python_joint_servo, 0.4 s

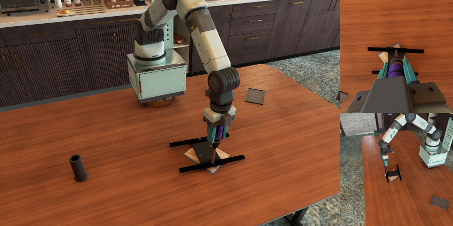R joints -5 49 5 87 -5 44 3, 552 45 924, 1 0 -100, 14 -99 0, 37. Camera 1099 -329 1505, -76 28 -59, 35 94 -1
arm.servo_j([-0.082, 0.855, 0.081, 1.511, -0.086, 0.768, 0.057])
arm.gripper.move(0.037)

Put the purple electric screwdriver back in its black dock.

arm.servo_j([-0.083, 0.863, 0.079, 1.511, -0.087, 0.769, 0.058])
arm.gripper.move(0.000)
